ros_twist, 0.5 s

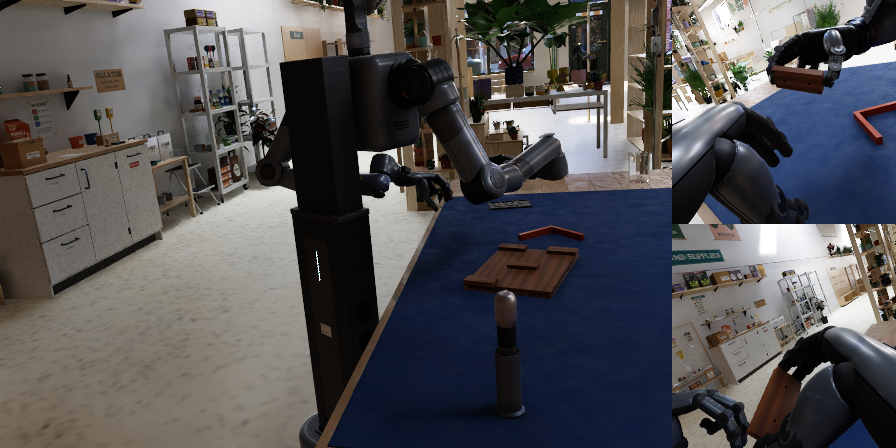R 422 -97 195, -63 68 -38, 62 73 29, 71, tips 17 3 123, 28 90 125, 6 91 125, -14 43 56. L 309 -23 127, 28 -39 -88, -95 1 -31, 46, tips 17 -15 124, 26 -78 125, 6 -78 125, -13 -40 67. Base. Camera -1072 -1282 576, 59 77 -25, 77 -63 -11

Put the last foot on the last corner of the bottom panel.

right_twist: {linear: {x: -0.012, y: -0.042, z: -0.001}, angular: {x: -0.01, y: 0.00, z: -0.09}}
right_gripper: {position: 0.056}
right_thumb: {thumb_x: 0.000, thumb_y: 0.000, thumb_z: 0.000}
right_index: {index_x: 0.000, index_y: 0.000, index_z: 0.000}
right_middle: {middle_x: 0.000, middle_y: 0.000, middle_z: 0.000}
right_ring: {ring_x: 0.000, ring_y: 0.000, ring_z: 0.000}
left_twist: {linear: {x: -0.003, y: -0.030, z: -0.001}, angular: {x: 0.00, y: 0.00, z: -0.09}}
left_gripper: {position: 0.046}
left_thumb: {thumb_x: 0.000, thumb_y: 0.000, thumb_z: 0.000}
left_index: {index_x: 0.000, index_y: 0.000, index_z: 0.000}
left_middle: {middle_x: 0.000, middle_y: 0.000, middle_z: 0.000}
left_ring: {ring_x: 0.000, ring_y: 0.000, ring_z: 0.000}
cmd_vel: {linear: {x: 0.048, y: -0.007}, angular: {z: -0.570}}
